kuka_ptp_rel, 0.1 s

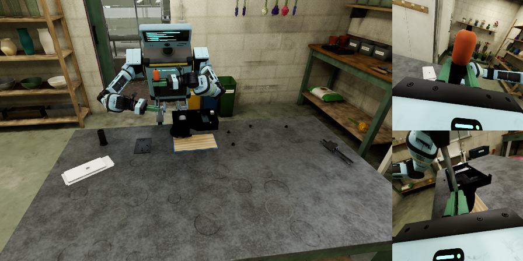R joints 83 38 -45 90 -58 51 -58, 596 -81 977, 17 97 -16, 98 -17 -1, 5. L joints 100 14 -45 81 -68 47 -43, 600 -81 1139, 8 -100 0, -100 -8 0, 29. Torso joints 353. Base. Camera 1807 -1 1593, -84 10 -54, 12 99 0

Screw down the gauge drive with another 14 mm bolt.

R: PTP_REL {A1 -0.09, A2 0.05, A3 0.01, A4 0.12, A5 -0.02, A6 -0.06, A7 0.00}
R: GRIP(12.3)
L: GRIP(0.2)
